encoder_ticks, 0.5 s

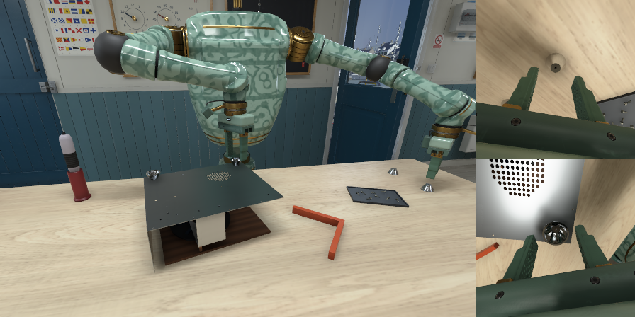R joints 87 24 -104 118 -135 93 -51, 351 -62 143, 1 1 -100, -86 -50 -1, 52. L joints 54 66 -68 65 105 -81 -128, 441 563 64, 0 1 -100, 54 -84 -1, 46. Torso joints 354. Base. Camera 974 -166 364, -92 16 -35, 18 98 -1
3034,2324,861,3386,510,3106,1462,52,2665,2804,1279,2786,3247,1127,597,46,354,0,0,2048

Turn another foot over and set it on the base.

3050,2326,870,3395,525,3118,1458,52,2643,2776,1280,2741,3234,1163,565,46,354,0,0,2048
